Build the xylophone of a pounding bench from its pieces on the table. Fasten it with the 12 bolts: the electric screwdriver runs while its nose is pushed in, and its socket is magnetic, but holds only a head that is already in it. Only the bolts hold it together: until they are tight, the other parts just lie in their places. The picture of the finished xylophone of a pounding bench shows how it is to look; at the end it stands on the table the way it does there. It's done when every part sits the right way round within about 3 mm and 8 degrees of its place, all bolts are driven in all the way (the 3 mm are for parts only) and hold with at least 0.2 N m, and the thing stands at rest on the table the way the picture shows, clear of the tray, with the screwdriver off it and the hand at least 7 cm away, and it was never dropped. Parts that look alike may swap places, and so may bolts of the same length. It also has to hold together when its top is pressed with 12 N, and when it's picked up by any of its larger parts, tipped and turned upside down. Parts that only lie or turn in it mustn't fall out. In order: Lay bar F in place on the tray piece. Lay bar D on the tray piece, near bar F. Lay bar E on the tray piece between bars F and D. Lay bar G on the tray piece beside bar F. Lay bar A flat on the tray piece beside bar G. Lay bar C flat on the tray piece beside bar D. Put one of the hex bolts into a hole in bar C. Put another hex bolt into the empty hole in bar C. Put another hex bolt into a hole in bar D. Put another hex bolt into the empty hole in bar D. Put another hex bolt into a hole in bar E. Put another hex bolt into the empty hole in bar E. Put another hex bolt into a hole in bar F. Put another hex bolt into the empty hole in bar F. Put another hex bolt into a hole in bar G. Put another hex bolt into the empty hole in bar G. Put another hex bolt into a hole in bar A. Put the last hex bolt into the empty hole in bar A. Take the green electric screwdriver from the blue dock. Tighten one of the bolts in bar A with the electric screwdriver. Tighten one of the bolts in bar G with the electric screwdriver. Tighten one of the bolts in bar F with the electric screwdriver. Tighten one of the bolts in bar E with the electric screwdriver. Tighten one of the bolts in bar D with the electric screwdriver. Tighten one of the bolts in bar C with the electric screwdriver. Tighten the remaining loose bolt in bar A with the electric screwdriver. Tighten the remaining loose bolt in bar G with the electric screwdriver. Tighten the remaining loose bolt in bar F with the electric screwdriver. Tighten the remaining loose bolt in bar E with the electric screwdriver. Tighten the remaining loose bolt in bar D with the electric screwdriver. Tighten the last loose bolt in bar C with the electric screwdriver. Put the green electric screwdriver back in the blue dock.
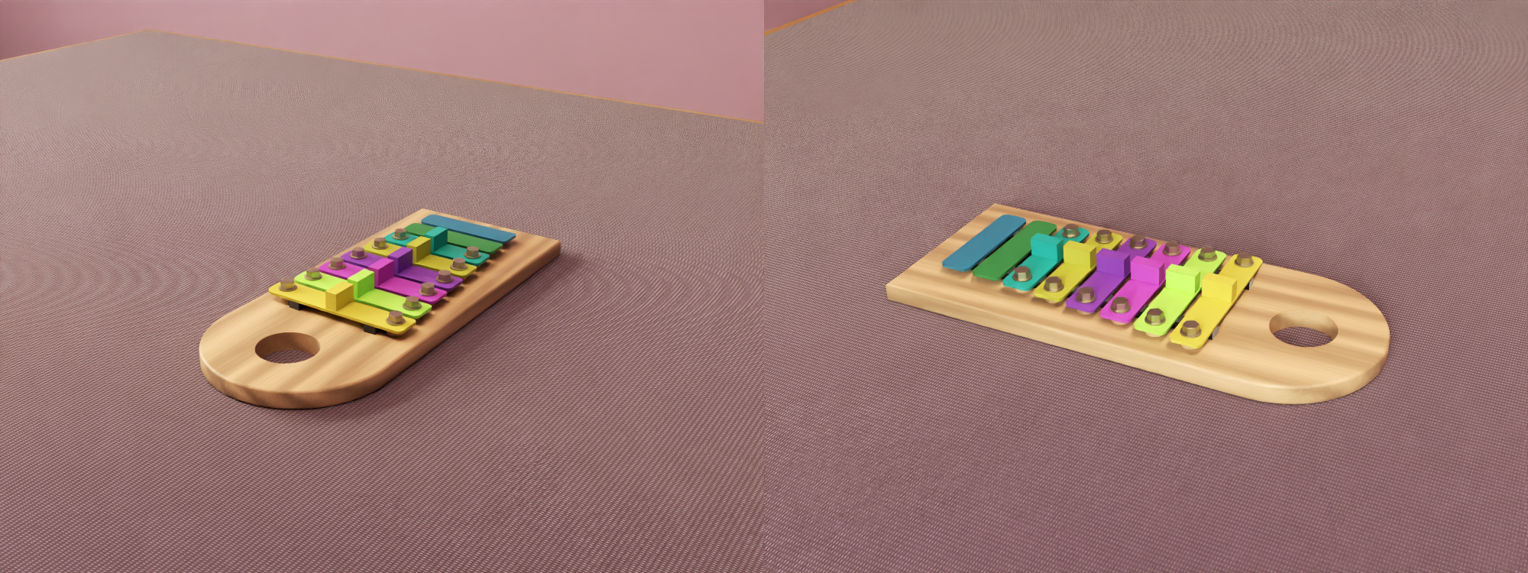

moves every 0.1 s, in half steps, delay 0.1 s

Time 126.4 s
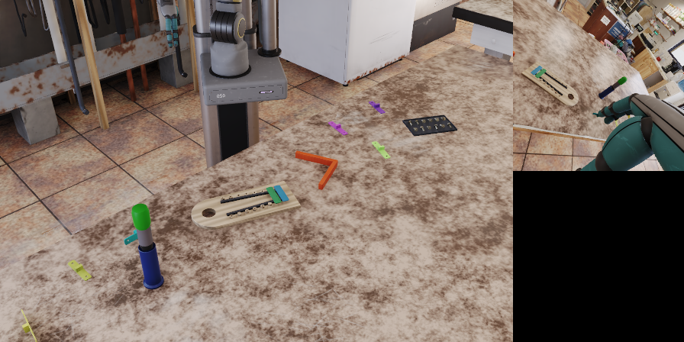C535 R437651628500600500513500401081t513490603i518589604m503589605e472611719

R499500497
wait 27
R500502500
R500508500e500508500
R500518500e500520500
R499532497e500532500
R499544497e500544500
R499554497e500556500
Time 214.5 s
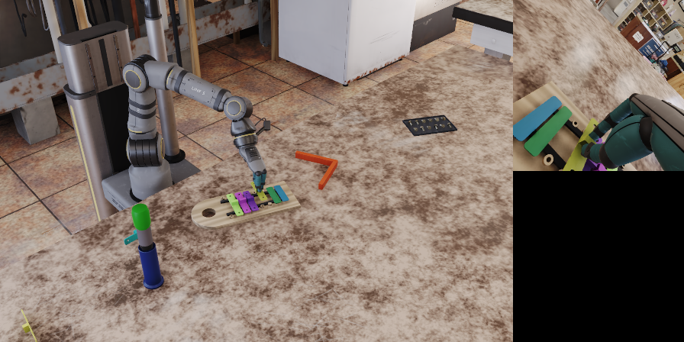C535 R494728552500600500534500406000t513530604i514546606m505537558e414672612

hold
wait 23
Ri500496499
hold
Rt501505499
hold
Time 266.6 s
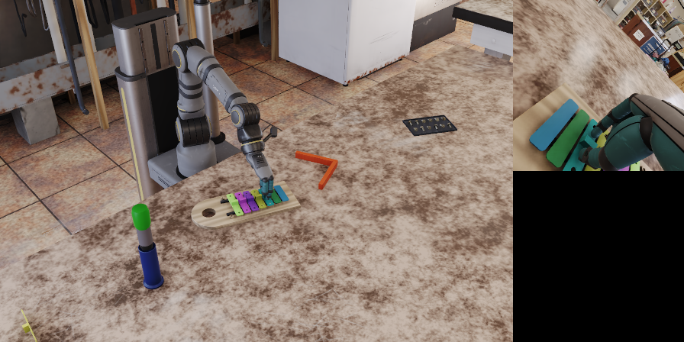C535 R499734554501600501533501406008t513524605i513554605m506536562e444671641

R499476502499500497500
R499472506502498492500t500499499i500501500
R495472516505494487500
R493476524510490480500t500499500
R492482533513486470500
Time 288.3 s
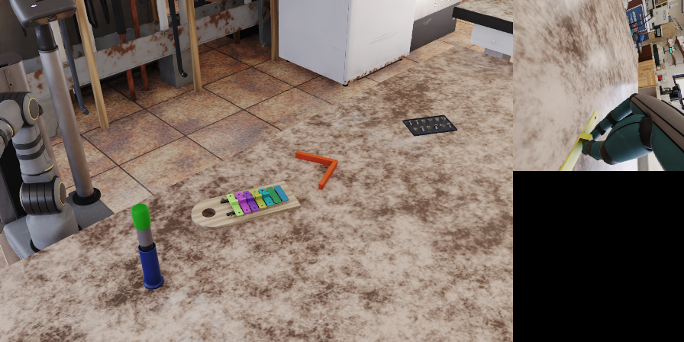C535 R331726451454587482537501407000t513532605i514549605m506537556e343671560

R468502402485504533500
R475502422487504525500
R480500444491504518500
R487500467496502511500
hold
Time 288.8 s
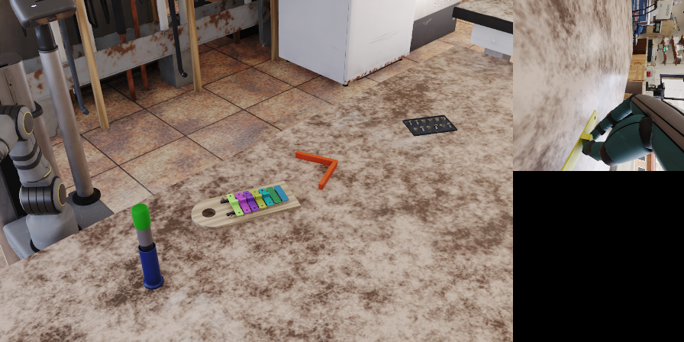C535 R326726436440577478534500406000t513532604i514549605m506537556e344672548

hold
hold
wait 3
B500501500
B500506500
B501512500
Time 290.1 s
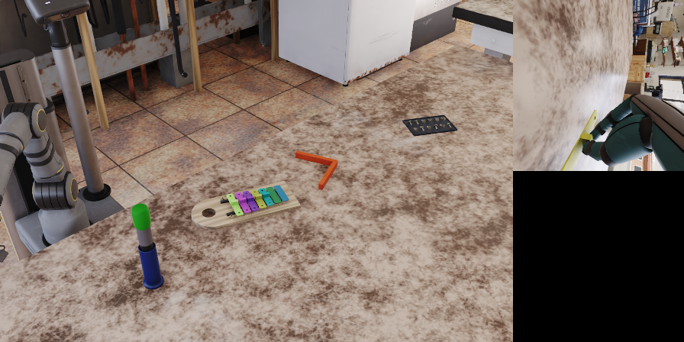C535 R335726443438575478534500406000t513532604i514549605m506537556e356672555

B503546500
B504551499
B505556499
B505560500
B504564500
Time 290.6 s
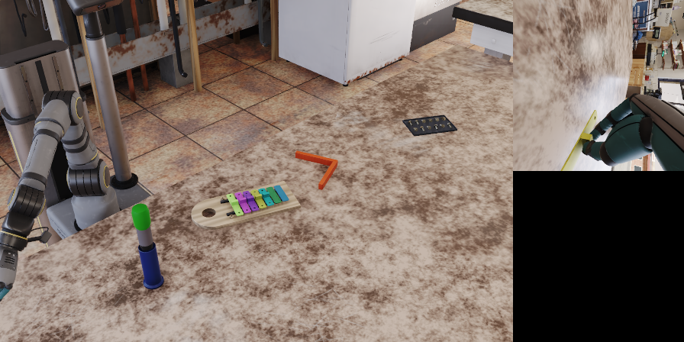C535 R354726457438575478534500406000t513532604i514549605m506537556e374672568

B505567500
B505569500
R501500498 B505571500
B506573499
B506574499
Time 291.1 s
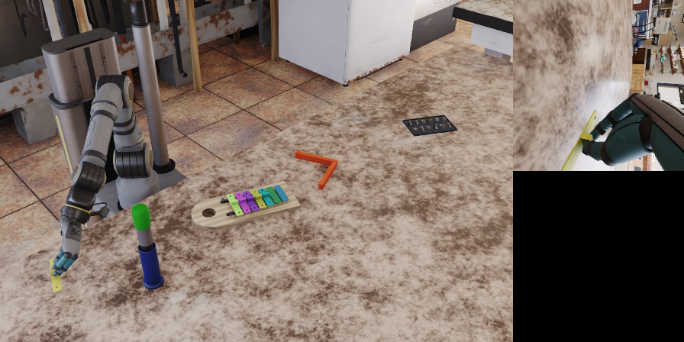C535 R383726479438575478534500406000t513532604i514549605m506537556e403672590

B506574500
B505574500
B505574500
B506573499
B506571499
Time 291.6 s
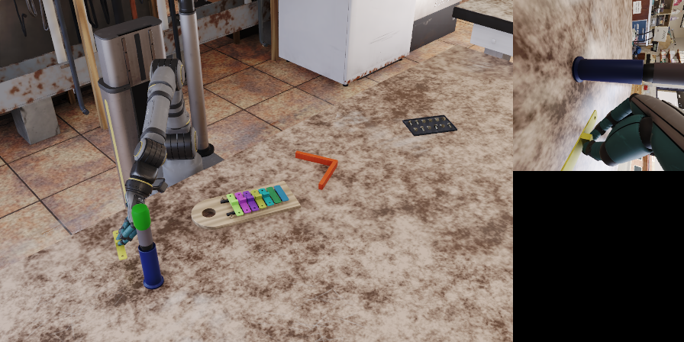C535 R419726505438575478534500406000t513532604i514549605m506537556e441672618

Rt501504499 B505568500
B505565500
B505562500
B504558500
B504554500
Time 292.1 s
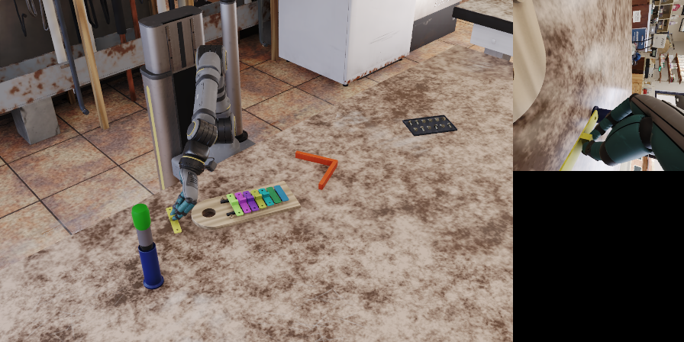C535 R447726526438575478534500406000t513532605i514549605m506537556e469672639

B504549499
B503545499
B503539500
B502534500
B502528500
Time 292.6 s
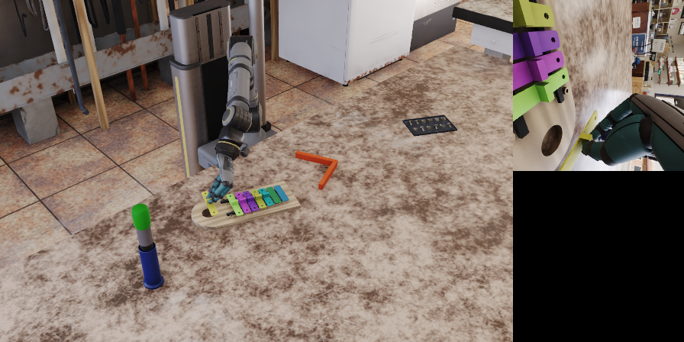C535 R465725540438575478534500406000t513532605i514549605m506537556e485672650

B502522500
B501515500
B501509500
hold
hold
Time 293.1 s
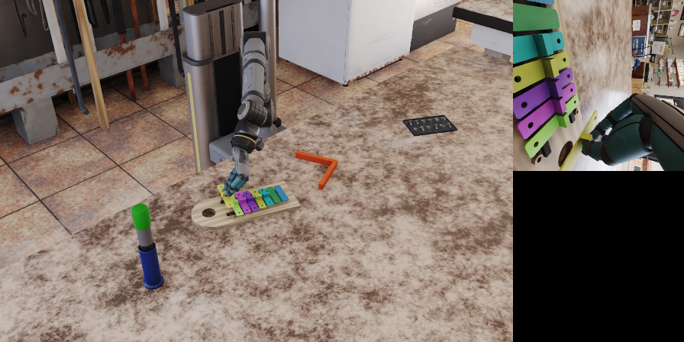C535 R474726546438575478534500406000t513532605i514549605m506537556e493672657

hold
hold
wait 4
Rt500505498
hold
hold
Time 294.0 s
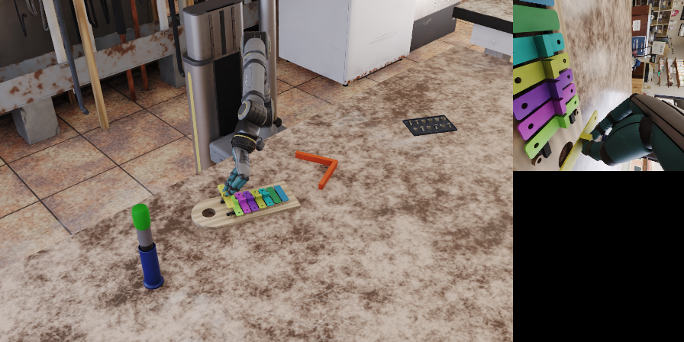C535 R474726546438575478534500406000t513532604i514549605m506537556e493672657

hold
hold
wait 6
Ri500495498
hold
hold
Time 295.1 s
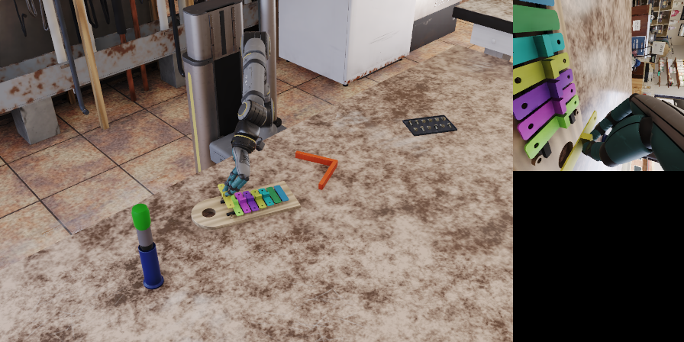C535 R474726546438575478534500406000t513532604i513549605m506537556e493672657

Ri501495499
Rt500505499
hold
hold
R501504498
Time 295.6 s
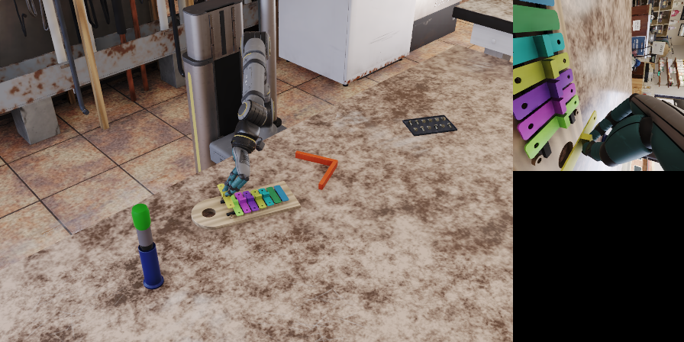C535 R474726546438575478534500406000t513532605i514548605m506537556e493672657

R502510497
R500522496501500498500
R501532494
R500536493
R500532496
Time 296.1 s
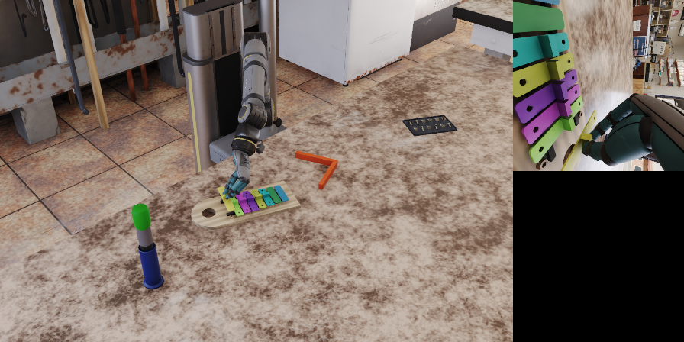C535 R474729545439576478533500406000t513532605i514548605m506537556e493673655

R500526496
R501518498
R501510498
R500506500
hold
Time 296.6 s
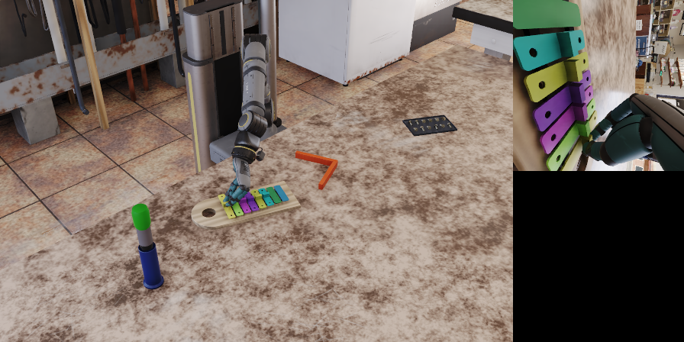C535 R474734545439576478534500406000t513532605i514548605m506537556e494673654

hold
hold
hold
hold
hold
hold
hold
hold
hold
hold
hold
Rt501505498
hold
hold
Rt501504499
hold
hold
Rt501505499
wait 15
Rt500503499i500497499
Rt500501500i500499500
Rt500499500i500501500
Rt500498500i500502500
Rt500498500i500502500
Rt500497500i500503500
Rt500494500i499504500m500500502
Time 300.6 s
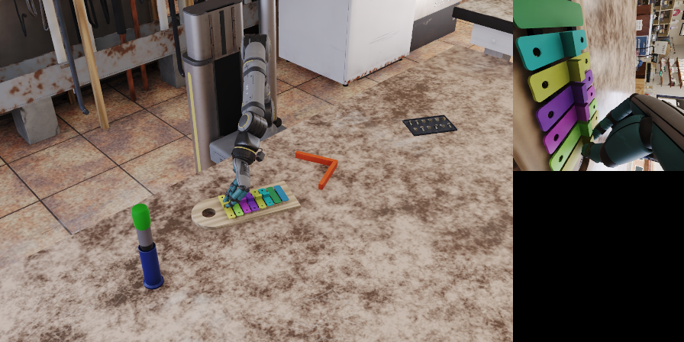C535 R474734545439576478534500406002t513529605i513551605m506537556e494673654

Ri499502500m500501503
Rm500501503
Rm499501503
hold
hold
Ri500501500m500500501
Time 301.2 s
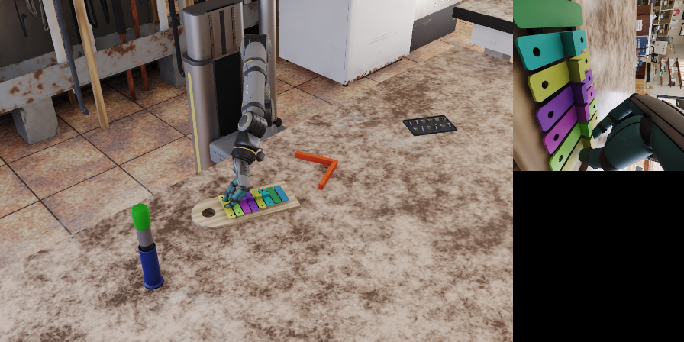C535 R474734545439576478534500406009t512524605i513554605m505537561e494673654

hold
hold
Rm500499501
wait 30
R501496498
R501490498
R507482500501500498500
R514474499t500502500i500499500
R535468500501498494500t500503499i500497499
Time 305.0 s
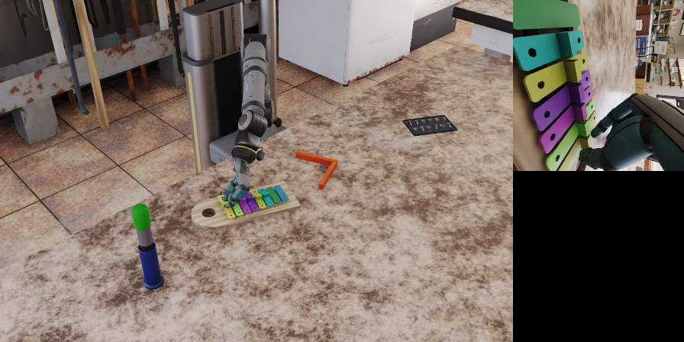C535 R474732545439576479534500406009t512524605i513554605m505537562e493673654

R556468503502498492500t501509498i501492498m500500499
R583472505504498489500t501514496i502487496m500500497
R606478505505498487500t501515495i502486495
R622484506506498485500t501510496m500500497
R631488506505498484500t500492503i499508503m500500502
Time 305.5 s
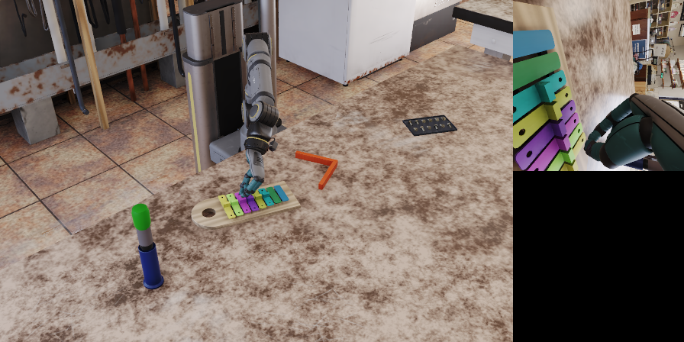C535 R486727546444580479535500406000t513535602i514544603m505537560e495673655

R634490506506498482500m500499503
R636490507506498482500
R633492507508498484500m500500502
R632492509508498484500m500501501
R630494517509498482500
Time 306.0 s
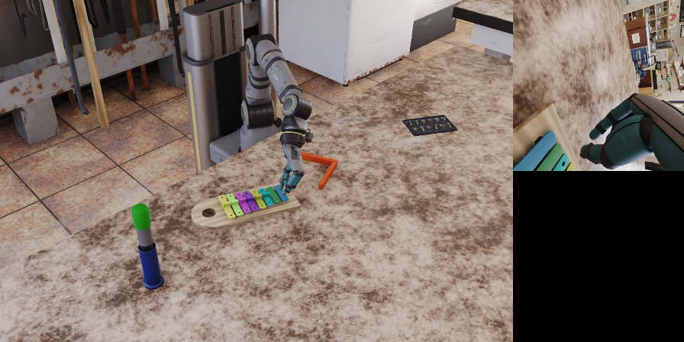C535 R513725547453587482536500407003t513528605i513551605m505536562e498674652

R628494528507498481500
R624494542506496482500
R620496553506496482500
R615496564508496484500
R611498571508498484500
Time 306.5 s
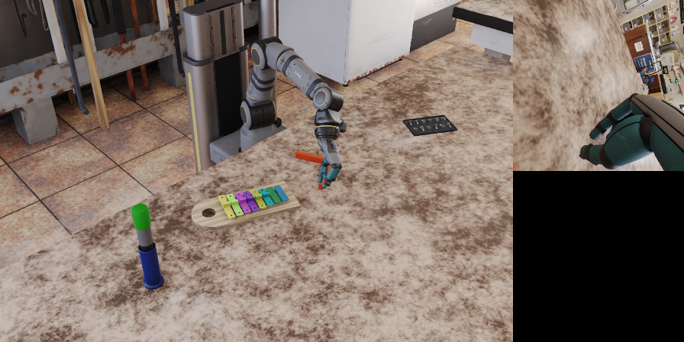C535 R542724554465593486538500407004t513527605i513552606m505537563e504675650

R609498575508498484500
R610498577508498484500
R610498577509498482500
R611498576509498482500
R609498575509498482500
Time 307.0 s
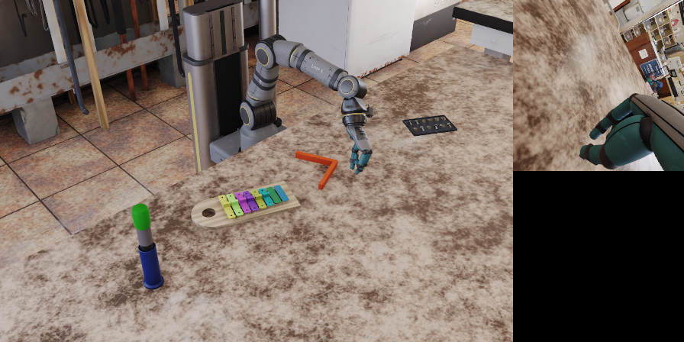C535 R563724568475596490539500408004t513527605i513552606m505537563e507675652

R611498576508498484500
R608500576508498484500
R609500579508498484500
R602500582508496484500
R595500587509496482500
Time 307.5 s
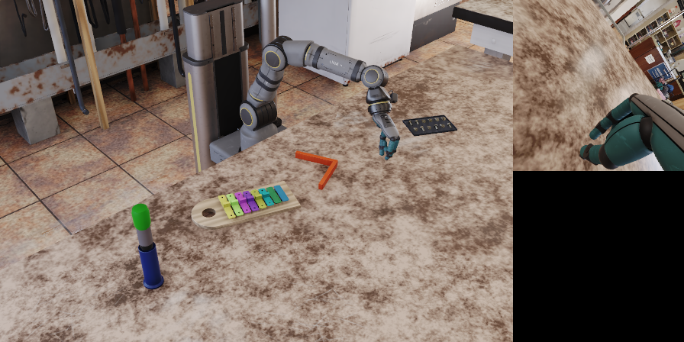C535 R586724584487599495540501408004t513527605i513552606m505537563e513677652

R584500597509498482500
R574498607509498482500
R566498616508498484500
R558498621508498484500
R554496623508498484500
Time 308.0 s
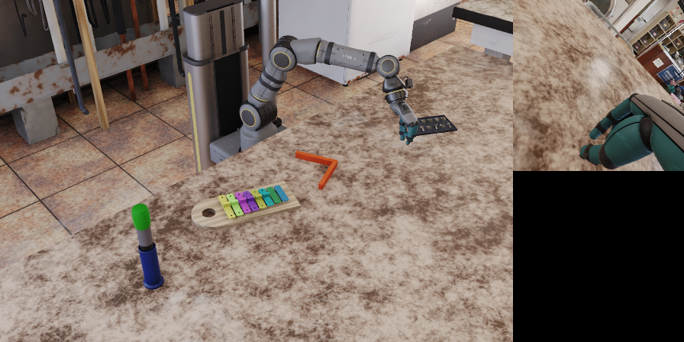C535 R603724604499600500542501409004t513527605i513552606m505537563e517677655

R553496622508498484500
R553496622508496484500
R553496622508496484500e512502514
R550498616509498485500
R544498606508498486500
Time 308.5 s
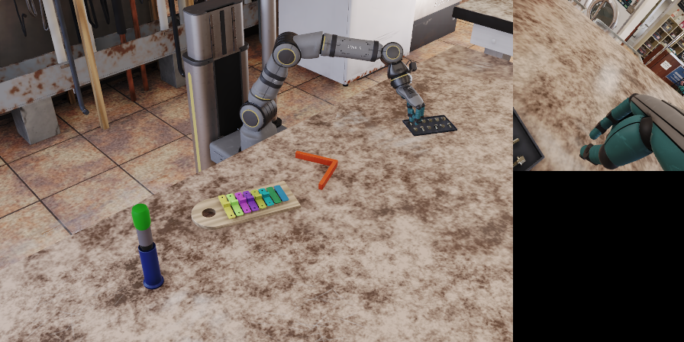C535 R615723630510599505543500410004t513527605i513552606m505537563e518677660

R536498584507498488500
R528498563
R517500538503500495500
R509500520502500497500
hold
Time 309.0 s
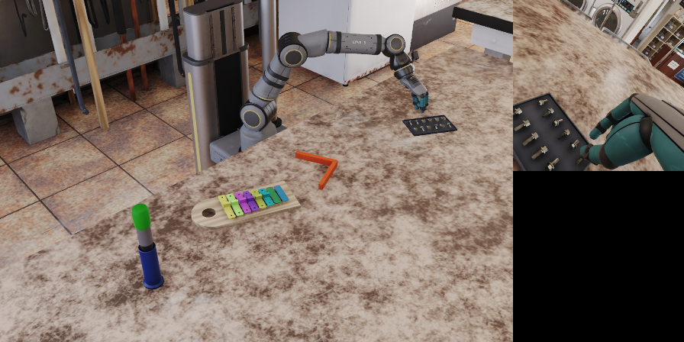C535 R623723647517598509544501410004t513527605i513552606m505537563e522678662

hold
hold
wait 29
R497498498
R488498500499498502500
R477500503499494502500
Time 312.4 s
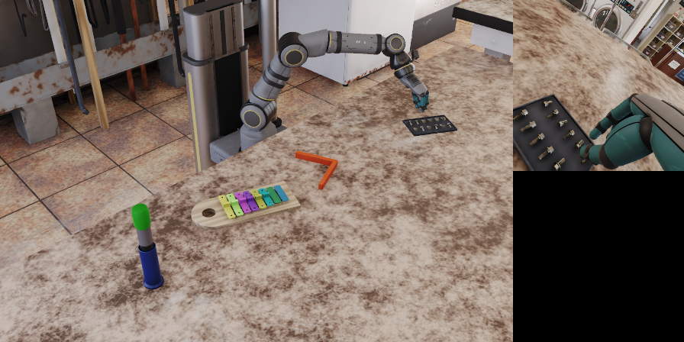C535 R623723648518598510544501410004t513527605i513552606m505537563e521678662

R455500506497488505500
R431502510496482507500
R403502514494476510500
R384502519493472512500
R376504521492468514500
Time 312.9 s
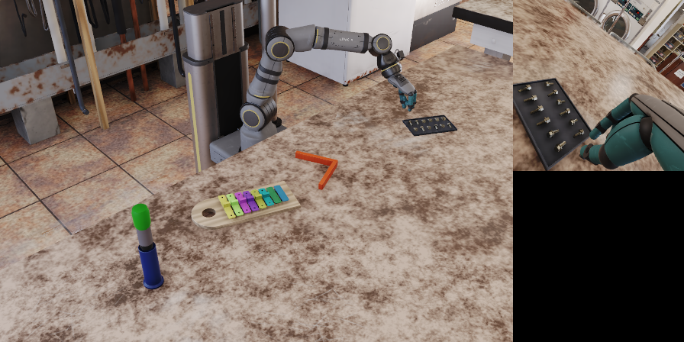C535 R608724650512599508556500417004t513527605i513552606m505537563e507673667

R376504521492466514500
R390504516489466514500
R410504514489464514500
R438504510486460515500
R464504506485458514500
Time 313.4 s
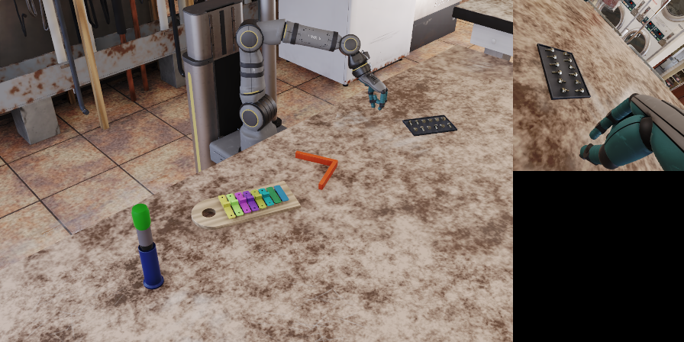C535 R588724654503600503572500431004t513527605i513552606m505537563e489672677

R482504503483456513500
R493504500483454513500
R497504501481454512500
R500506500480454509500
R503506499480454509500
